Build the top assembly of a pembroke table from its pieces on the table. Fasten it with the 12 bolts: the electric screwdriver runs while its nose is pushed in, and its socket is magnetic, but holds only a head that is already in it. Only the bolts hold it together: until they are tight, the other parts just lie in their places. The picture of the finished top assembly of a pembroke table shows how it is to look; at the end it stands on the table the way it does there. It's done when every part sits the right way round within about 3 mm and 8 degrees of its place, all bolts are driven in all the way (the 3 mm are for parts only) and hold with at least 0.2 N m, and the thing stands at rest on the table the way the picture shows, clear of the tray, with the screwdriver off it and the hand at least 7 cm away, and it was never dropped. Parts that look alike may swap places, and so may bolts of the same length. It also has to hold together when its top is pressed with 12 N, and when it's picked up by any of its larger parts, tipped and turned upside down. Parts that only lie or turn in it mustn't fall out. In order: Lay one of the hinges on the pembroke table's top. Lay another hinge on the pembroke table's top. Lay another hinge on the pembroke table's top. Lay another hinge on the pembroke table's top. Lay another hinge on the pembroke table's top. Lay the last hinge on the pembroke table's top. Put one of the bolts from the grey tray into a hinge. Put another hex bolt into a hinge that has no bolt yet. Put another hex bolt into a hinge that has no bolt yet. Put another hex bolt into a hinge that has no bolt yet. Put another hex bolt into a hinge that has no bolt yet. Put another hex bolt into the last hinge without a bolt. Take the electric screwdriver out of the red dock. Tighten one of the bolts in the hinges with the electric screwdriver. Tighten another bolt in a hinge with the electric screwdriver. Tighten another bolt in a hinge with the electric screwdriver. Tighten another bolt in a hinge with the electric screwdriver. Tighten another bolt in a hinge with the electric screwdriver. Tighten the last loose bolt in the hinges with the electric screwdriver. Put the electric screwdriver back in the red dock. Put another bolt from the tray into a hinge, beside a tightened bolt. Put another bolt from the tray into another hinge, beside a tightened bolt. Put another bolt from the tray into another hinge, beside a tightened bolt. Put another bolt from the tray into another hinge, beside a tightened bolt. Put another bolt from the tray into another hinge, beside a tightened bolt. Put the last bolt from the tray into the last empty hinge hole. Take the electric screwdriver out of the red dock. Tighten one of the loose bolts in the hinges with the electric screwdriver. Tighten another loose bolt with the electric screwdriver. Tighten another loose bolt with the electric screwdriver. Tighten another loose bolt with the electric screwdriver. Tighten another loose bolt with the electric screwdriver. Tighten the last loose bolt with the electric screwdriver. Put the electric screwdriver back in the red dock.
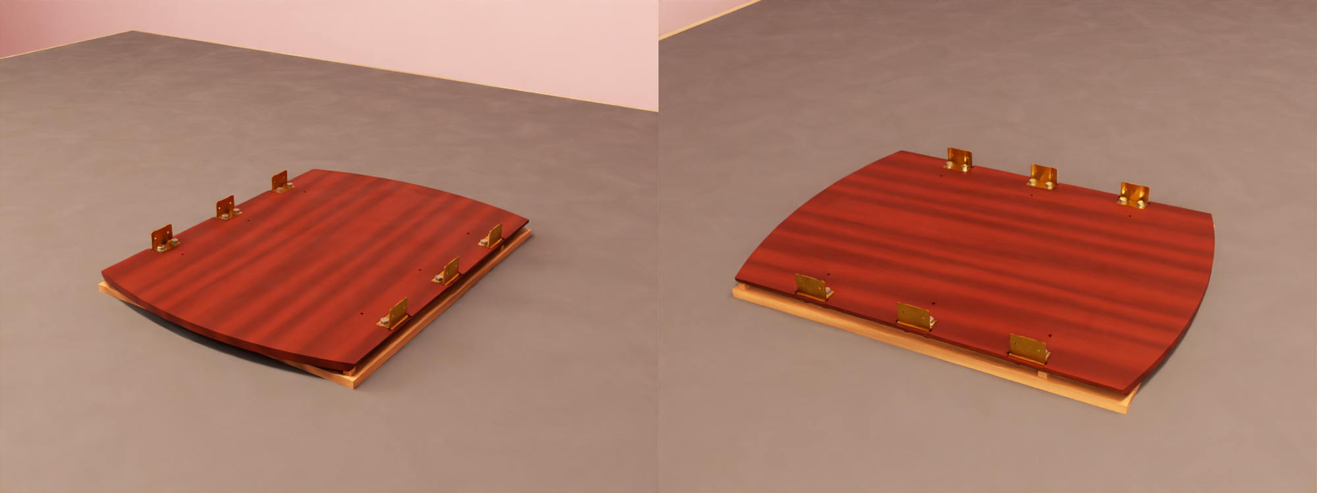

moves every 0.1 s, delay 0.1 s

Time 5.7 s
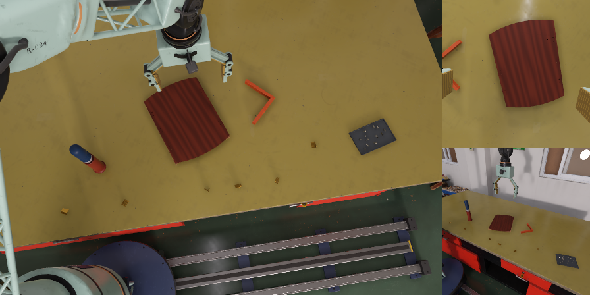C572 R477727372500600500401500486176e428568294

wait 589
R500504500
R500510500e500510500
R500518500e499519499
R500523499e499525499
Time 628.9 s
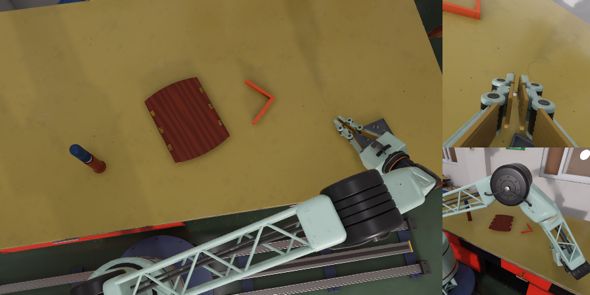C572 R611796364459548577580478556006e568674270

R545502489506514510500
R545502489506514510500
R544502488505514511500
R543503489505514510500
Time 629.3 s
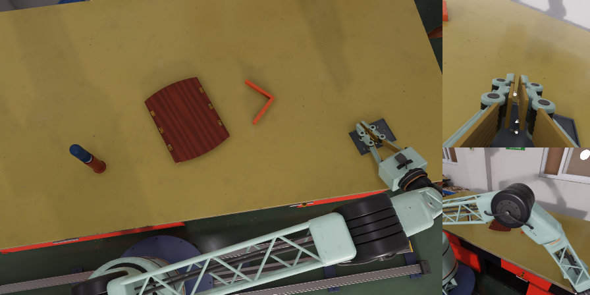C572 R630796359466537586591488541006e575688262

R541503490505513509500
R533503493504511508500
R523504496503508505500
R512505500502506502500
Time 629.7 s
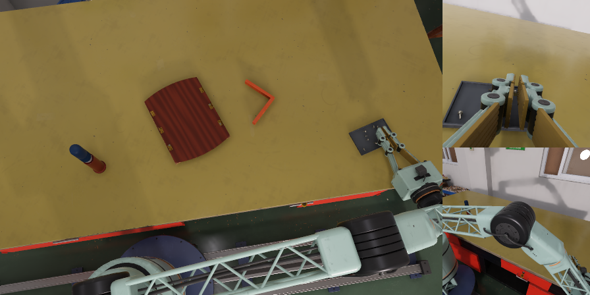C572 R646797354475528592596499527006e579698256

R505508501501503501500
R501508502
R500506501
R499503501
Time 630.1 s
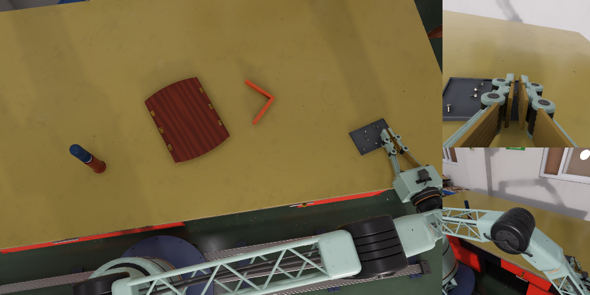C572 R648800354478526594597500523006e580700256

hold
hold
hold
hold
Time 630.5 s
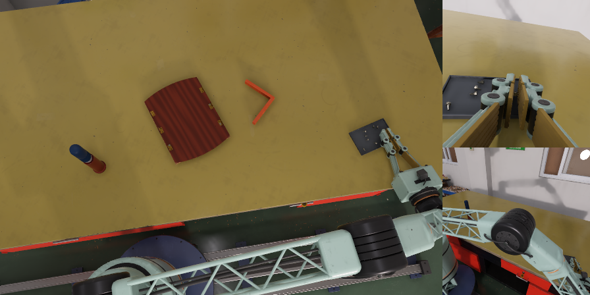C572 R648801355478527594597500523006e580701256

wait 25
R500502500
R500504500
R500505500
R500503500500500500509
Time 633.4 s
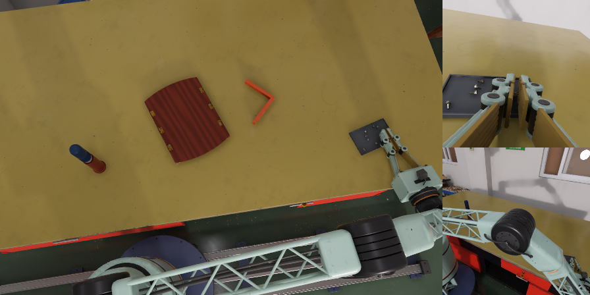C572 R648801355478527594597500523006e580701256

hold
R500500500500500500514
R499500500500500500505
hold
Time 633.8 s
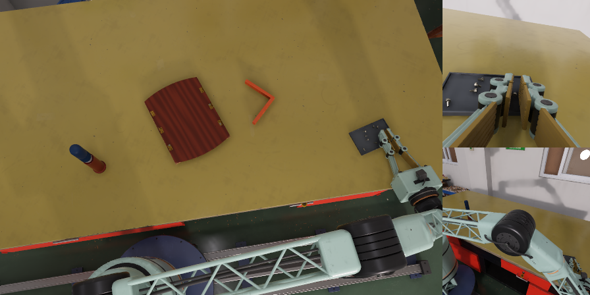C572 R648802355478527594597500523019e580702256

R500500500
hold
hold
hold
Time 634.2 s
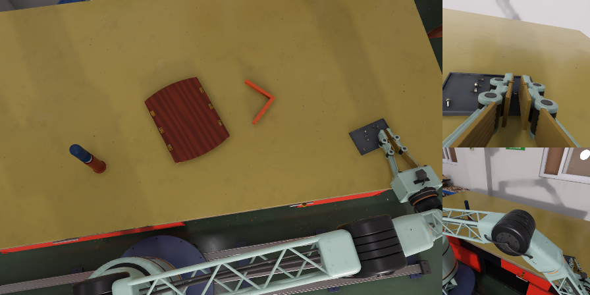C572 R648802355478527594597500523011e580702256

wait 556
R501500498
R502500496500501500500
hold
R500499499
hold
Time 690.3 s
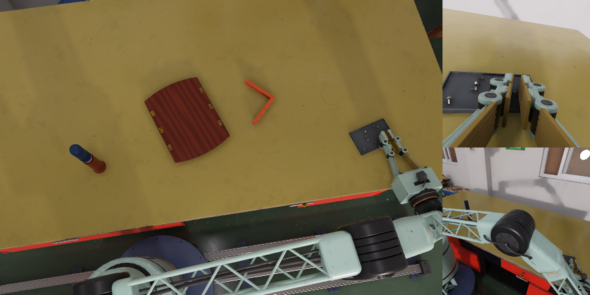C572 R648802354478527594597500522011e580701256

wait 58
R500500500500500500489
hold
hold
hold
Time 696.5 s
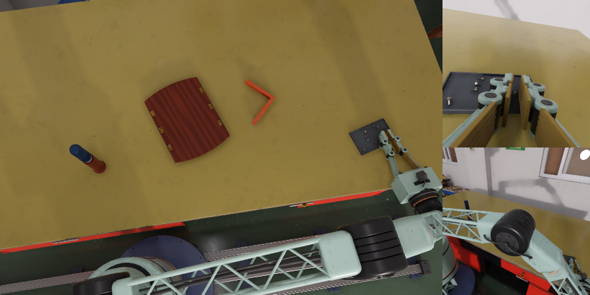C572 R648802354478527594597500523009e580701256

hold
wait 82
R500499500
R500496500
R499493500
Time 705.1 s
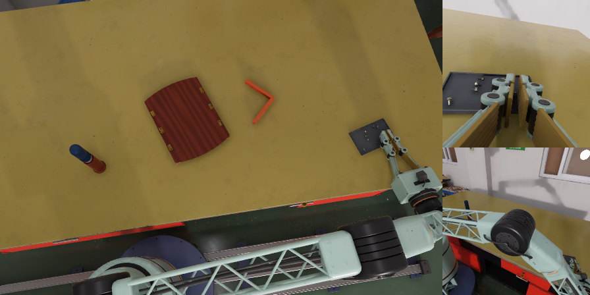C572 R648802354478527594597500523006e580701256

R497491500499499499500
R492491502499497498500
R482494505498494496500
R472497508497491493500
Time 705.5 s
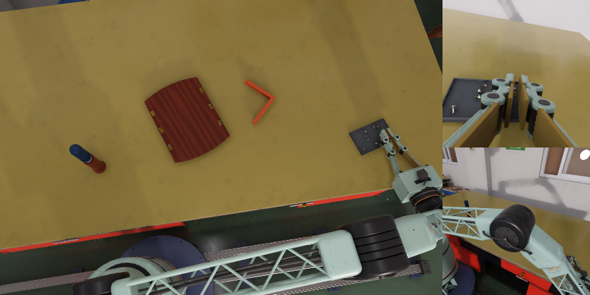C572 R645798354476528593597497526006e579696257

R461497510497488491500
R455497511496486490500
R454498513495485489500
R454498513494484489500
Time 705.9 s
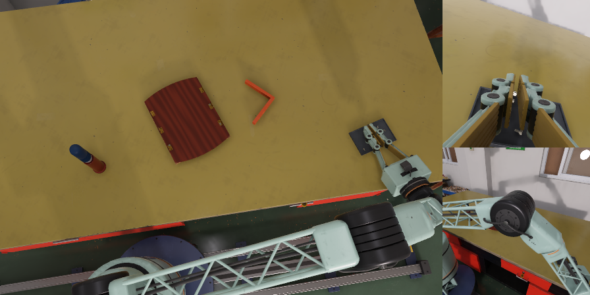C572 R630797358468535588591486538006e575688261

R454498512495484489500
R454497512495484489500
R453497513495485489500
R453496513495485490500
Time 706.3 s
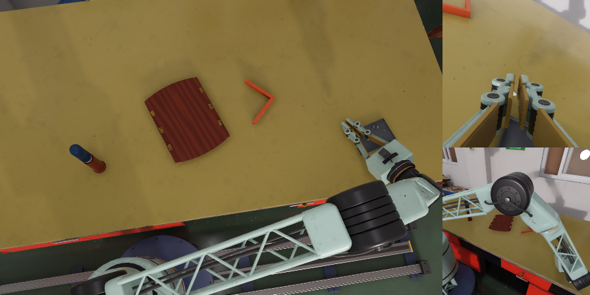C572 R611796364458546579578474557006e568675269

R454497513495485489500
R454498513494485489500
R454497514494485489500
R455497513495485489500
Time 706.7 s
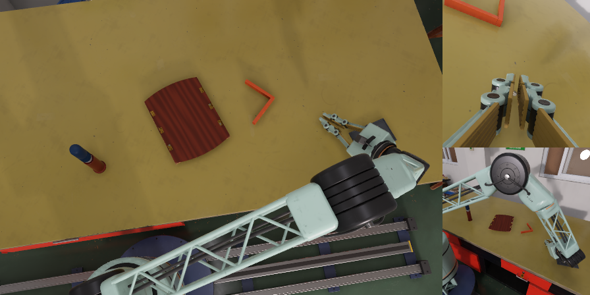C572 R591795369453557567561467572006e559663279

R455497513495485489500
R454497513495485489500
R453498512495485489500
R454499511495486489500
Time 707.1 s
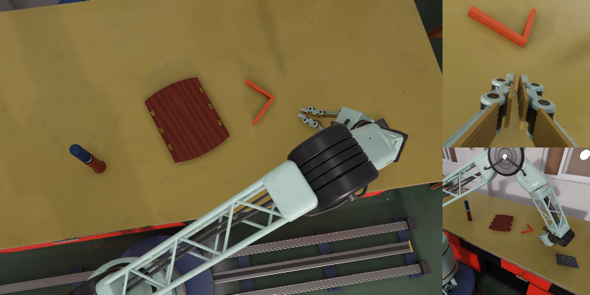C572 R570794375451570552537462585006e543648291

R455498511495486489500
R454497511495486489500
R453497511495486489500
R453498511495486489500
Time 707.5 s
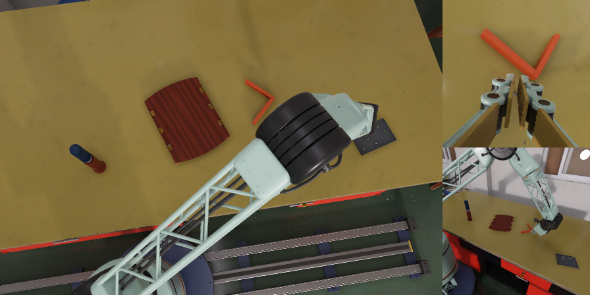C572 R553794379453579540516463591006e532639298

R453498511495486489500
R453497511495487489500
R453497512496487489500
R453498512496487489500
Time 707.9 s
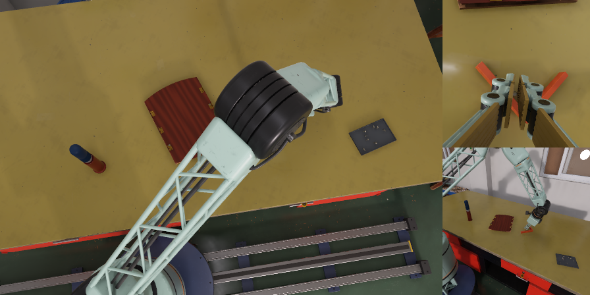C572 R531793384462589526490468594006e510627309

R453499512495487489500
R453498511495487489500
R452499511496486489500
R453499511496486490500
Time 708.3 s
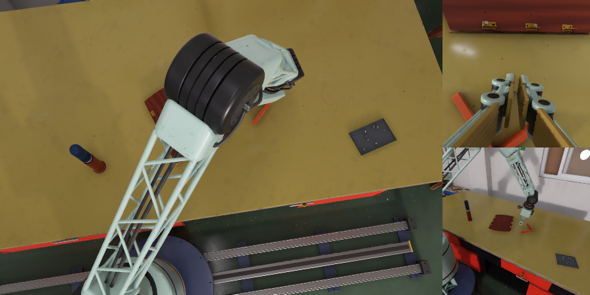C572 R514792389471595516470476592006e496622315

R453499512496487490500
R454499512496487489500
R453499512496487489500
R454498511497487489500
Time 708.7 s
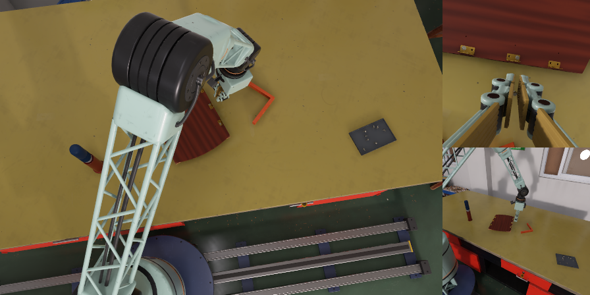C572 R494792394484599506450487585006e477617321

R457499509497488490500
R464501507497490492500
R476504505498493495500
R488507504499496498500
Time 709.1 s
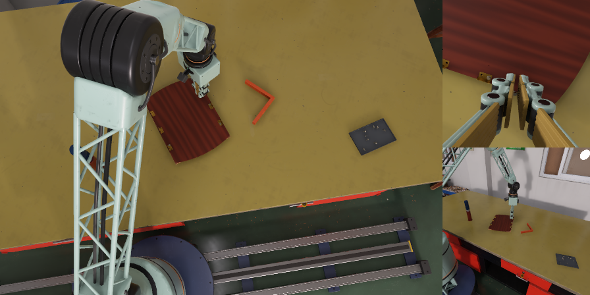C572 R478792398498600500436499577006e459615327

R497511504
R501512504
R502508502
R501504501
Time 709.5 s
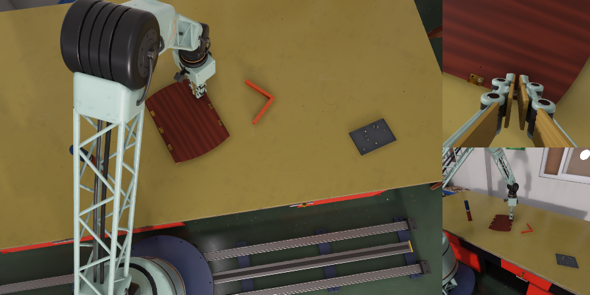C572 R476796399499600499434500575006e457618330

hold
R500501500500500499500
hold
hold
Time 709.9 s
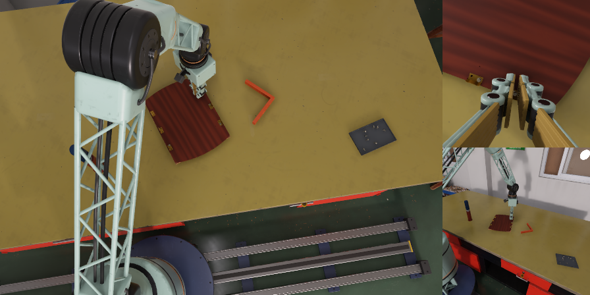C572 R477797399499600500434500575006e457618331

hold
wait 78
R500501502
R501501503
R501502502
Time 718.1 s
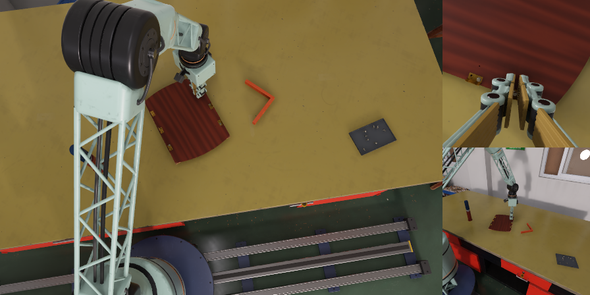C572 R477797400500600500434500575006e457618331

hold
hold
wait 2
R500501500
hold
